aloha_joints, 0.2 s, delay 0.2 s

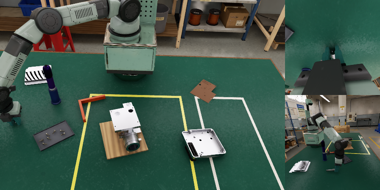R joints 55 80 22 52 -37 60 -37, 402 -497 18, -18 -4 -98, 16 -99 1, 19. Camera 1090 14 869, -72 4 -70, 1 100 5
[0.959, 1.396, 0.380, 0.909, -0.640, 1.049, -0.649, 0.20]

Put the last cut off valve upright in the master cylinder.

[0.992, 1.286, 0.436, 1.004, -0.655, 1.098, -0.642, 0.11]
